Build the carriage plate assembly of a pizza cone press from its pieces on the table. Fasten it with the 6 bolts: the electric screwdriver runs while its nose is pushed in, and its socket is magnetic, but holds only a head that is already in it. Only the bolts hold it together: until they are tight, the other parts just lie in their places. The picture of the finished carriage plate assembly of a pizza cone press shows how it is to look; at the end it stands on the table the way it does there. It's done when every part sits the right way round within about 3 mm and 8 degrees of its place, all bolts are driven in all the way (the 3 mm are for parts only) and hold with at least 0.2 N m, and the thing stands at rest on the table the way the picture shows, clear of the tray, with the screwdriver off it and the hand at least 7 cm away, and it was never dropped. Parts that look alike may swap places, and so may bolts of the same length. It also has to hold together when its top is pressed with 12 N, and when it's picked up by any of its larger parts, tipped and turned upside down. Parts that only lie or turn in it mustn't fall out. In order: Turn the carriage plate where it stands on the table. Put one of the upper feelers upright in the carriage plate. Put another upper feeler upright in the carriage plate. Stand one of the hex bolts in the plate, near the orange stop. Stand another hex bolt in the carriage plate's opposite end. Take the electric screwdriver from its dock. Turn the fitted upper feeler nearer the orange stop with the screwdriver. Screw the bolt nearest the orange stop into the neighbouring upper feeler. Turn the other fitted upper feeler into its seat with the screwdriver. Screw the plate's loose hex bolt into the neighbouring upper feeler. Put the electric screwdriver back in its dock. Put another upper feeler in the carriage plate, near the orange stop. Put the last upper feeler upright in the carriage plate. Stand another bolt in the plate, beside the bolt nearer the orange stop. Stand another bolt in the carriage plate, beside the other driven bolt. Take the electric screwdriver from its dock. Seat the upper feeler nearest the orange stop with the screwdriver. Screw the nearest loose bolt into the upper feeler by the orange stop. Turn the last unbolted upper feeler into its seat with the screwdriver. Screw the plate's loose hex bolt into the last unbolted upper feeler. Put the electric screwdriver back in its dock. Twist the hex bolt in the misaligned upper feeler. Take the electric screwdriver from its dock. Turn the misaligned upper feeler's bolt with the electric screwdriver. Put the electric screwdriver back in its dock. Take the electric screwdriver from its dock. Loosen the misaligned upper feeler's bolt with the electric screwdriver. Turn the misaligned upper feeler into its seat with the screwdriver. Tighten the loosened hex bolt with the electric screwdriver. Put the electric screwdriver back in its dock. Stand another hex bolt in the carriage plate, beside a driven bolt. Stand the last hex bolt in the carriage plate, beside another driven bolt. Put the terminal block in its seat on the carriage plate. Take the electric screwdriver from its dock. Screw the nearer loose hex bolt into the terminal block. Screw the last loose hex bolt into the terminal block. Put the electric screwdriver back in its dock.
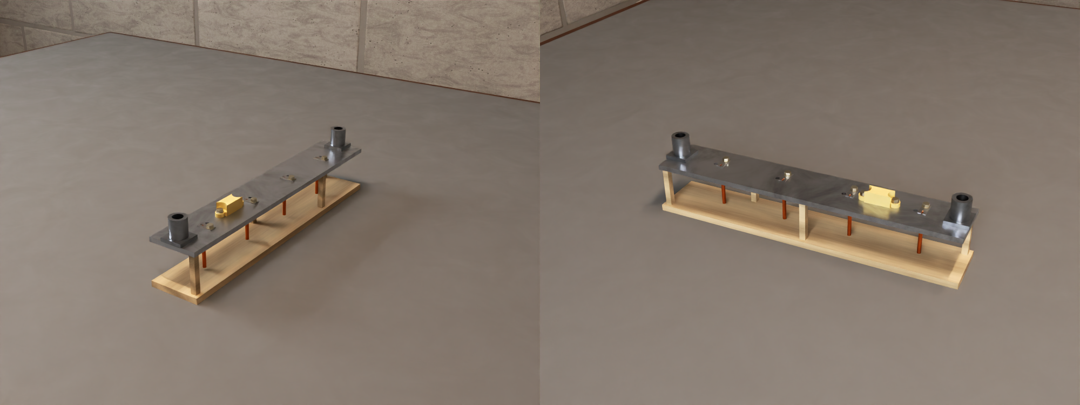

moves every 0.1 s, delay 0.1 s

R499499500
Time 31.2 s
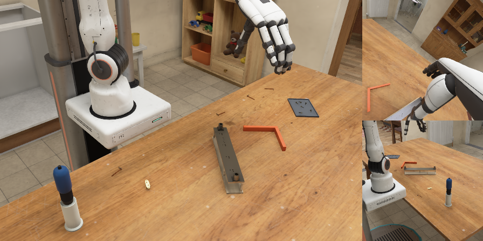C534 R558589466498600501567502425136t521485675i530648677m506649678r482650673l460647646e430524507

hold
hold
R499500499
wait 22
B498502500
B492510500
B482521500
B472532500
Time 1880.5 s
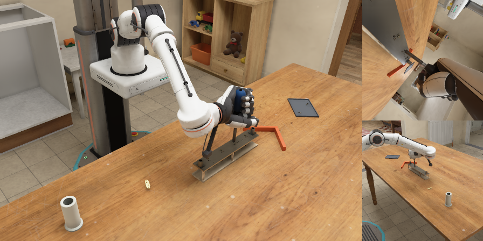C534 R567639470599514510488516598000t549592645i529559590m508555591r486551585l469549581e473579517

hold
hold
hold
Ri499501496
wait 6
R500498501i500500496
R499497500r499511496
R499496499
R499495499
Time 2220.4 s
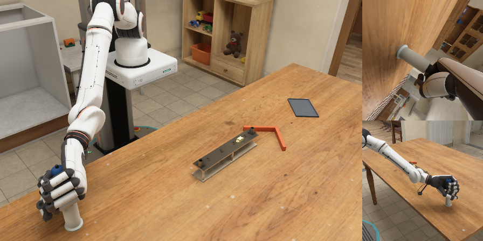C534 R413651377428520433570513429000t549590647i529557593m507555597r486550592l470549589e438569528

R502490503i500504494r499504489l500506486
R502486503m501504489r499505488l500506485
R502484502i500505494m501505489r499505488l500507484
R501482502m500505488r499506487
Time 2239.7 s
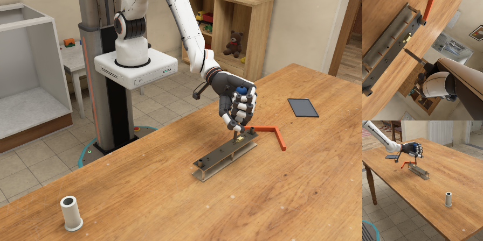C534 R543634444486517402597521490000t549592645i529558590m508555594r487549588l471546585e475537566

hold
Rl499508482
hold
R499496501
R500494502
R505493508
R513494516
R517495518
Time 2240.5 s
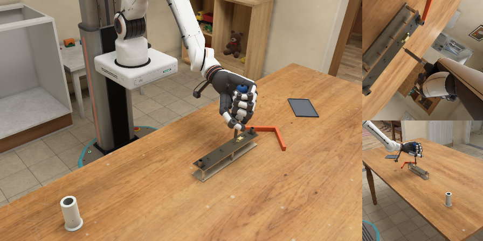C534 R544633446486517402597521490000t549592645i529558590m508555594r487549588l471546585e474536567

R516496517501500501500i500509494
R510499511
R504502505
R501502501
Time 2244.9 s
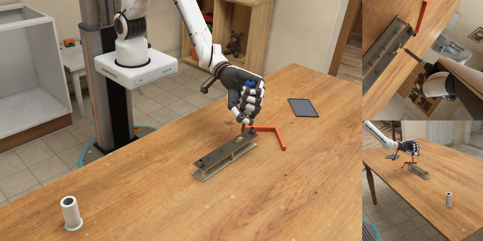C534 R551633452487517402597522491000t549592645i529558591m508555594r487549588l471546585e477536570

hold
hold
Ri500508494
hold
Rl499508482
hold
hold
Rr498508487
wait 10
Rl498507482
hold
Rm500509489
hold
hold
hold
Rr498508486
hold
Rl499508482
hold
hold
R499498500500500500500
R497498502499500498500
R495499505497501496500
R492499508494501494500
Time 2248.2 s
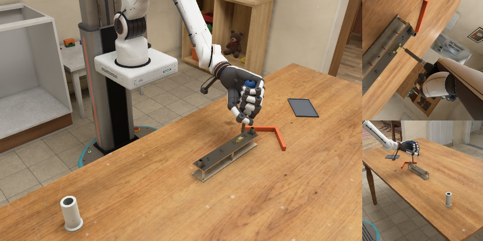C534 R551633453487516402597521490000t549592645i529558591m508555594r487549588l471546585e477536570

R490499511491501491500
R488500513489501489500m499510489
R488502513488502489500
R488503512489502490500
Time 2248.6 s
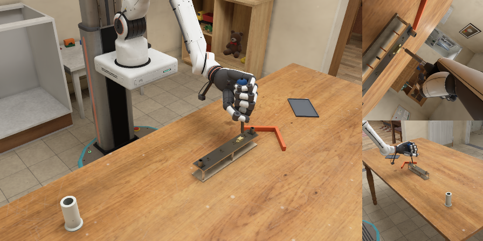C534 R548632456487507401599509488000t549592645i529558591m508555594r487549588l471546585e479537568

R489502510490502492500
R493502506493502495500
R497502502
R499501499
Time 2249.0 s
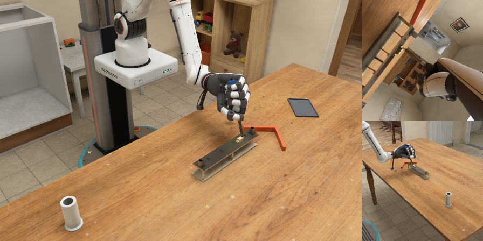C534 R543632461486494401599492486000t549592645i529558591m508555594r486549588l471546585e483542564

R499500499
hold
Rl498507482
hold
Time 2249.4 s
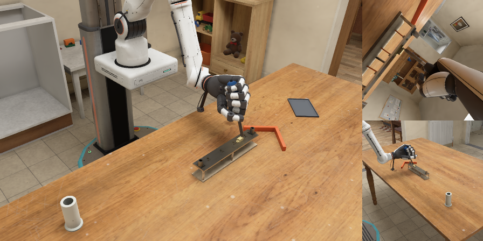C534 R543633461485492401599492485000t549592645i529558591m508555594r486549588l471546585e484544563

hold
Ri500509494
R499499501
R500500501
R500501501501499499500
Rl499508482
R498500501501500500500r498508487
hold
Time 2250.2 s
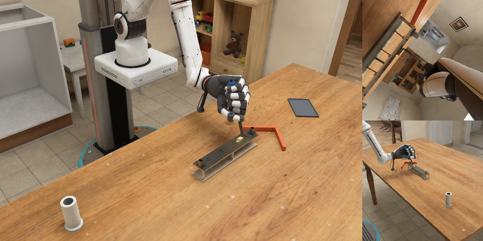C534 R543634461485493401599491486000t549592645i529558591m508555594r486549588l471546585e484544563

R499500501
hold
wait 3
R498499501
hold
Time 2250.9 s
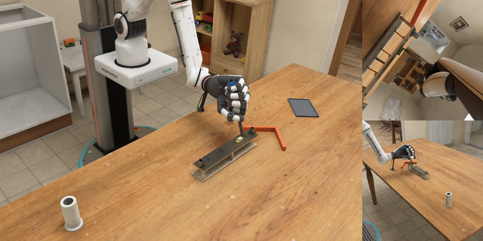C534 R543634461485493401599491486000t549592645i529558591m508555594r486549588l471546585e484544563

R498499502
hold
hold
R498499501
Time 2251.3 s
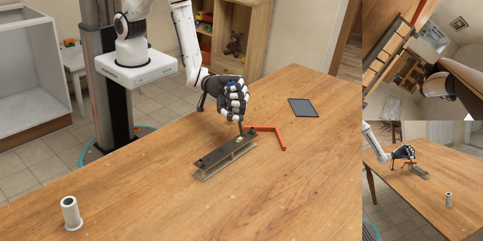C534 R542634461485493401599491486000t549592645i529558591m508555594r486549588l471546585e484544563

Ri501508494
R498499501
R498499502
hold
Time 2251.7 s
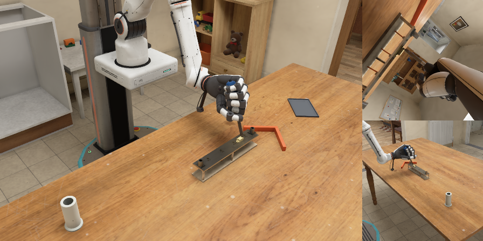C534 R542634462485493401599491486000t549592645i529558591m508555594r486549588l471546585e484544563

R499499501
hold
hold
hold
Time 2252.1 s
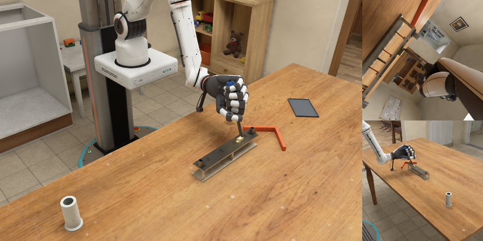C534 R542634462485493401599491486000t549592645i529558591m508555594r486549588l471546585e484544563

Rr499508487l498507482
hold
hold
R500499500502500501500
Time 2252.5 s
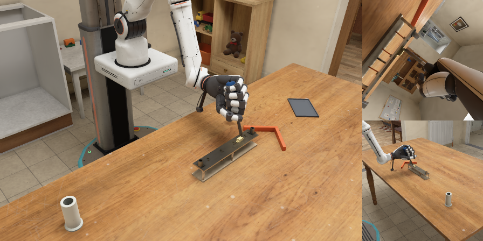C534 R542634462485493401599491486000t549592645i529558591m508555594r487549588l471546585e484544563

R503499496504500503500
R506499493507499506500l498508482
R507500492508499507500
R506500492508500507500
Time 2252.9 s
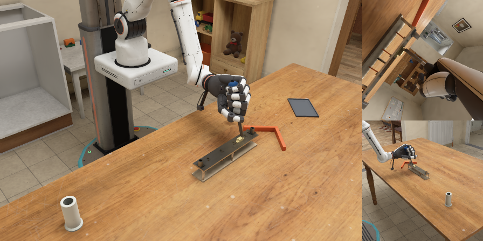C534 R544634460485497401599497485000t549592645i529558591m508555594r487549588l471546585e483542565

R506500492508500507500
R507500492508499507500
R507499492508499507500i500509494l499508482
R506499492508499507500
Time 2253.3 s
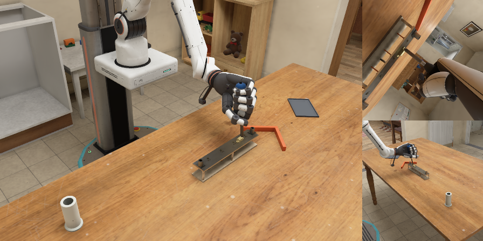C534 R547635457485505401599508485000t549592645i529558591m508555594r487549588l471546585e481539567

R507500493508499507500r498508487
R506501493508499506500
R503501496
R500500499
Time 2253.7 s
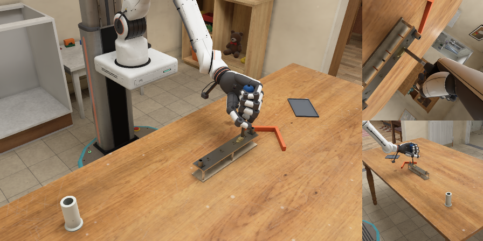C534 R551637453484515403597521487000t549592645i529558591m508555594r487549588l471546585e480538568

hold
R499500501
Ri500508494
R499500500
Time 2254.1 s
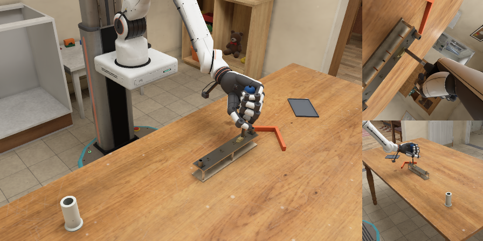C534 R551638453484516403597522488000t549592645i529558591m508555594r487549588l471546585e480538568

hold
R498500501
Rl498508482
R499500501
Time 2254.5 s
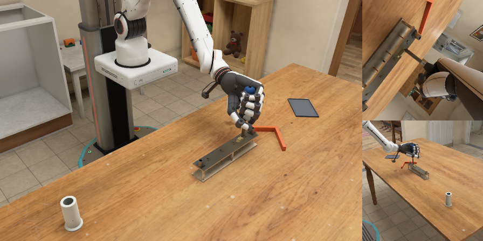C534 R551638452484517403597521488000t549592645i529558591m508555594r487549588l471546585e480538568

hold
hold
hold
hold
hold
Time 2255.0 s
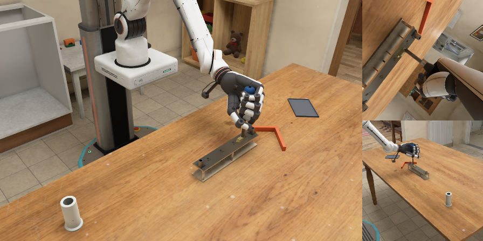C534 R551638452484517403597521488000t549592645i529558591m508555594r487549588l471546585e480538568

hold
hold
hold
hold
hold
hold
hold
hold
hold
Rl499508482
Ri501508493
hold
hold
Rm500510489
hold
hold
Ri500508494
hold
hold
hold
hold
hold
Rl498508483
hold
hold
hold
hold
hold
Rm499510489
hold
hold
Rl499508483
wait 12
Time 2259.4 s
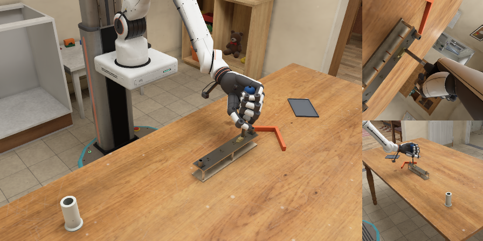C534 R551638452484517403597521488000t549592645i529558591m508555594r487549588l471546585e480538568

hold
R499501501
R500502500500498500500
R500502500
R500502500
Rl498508483
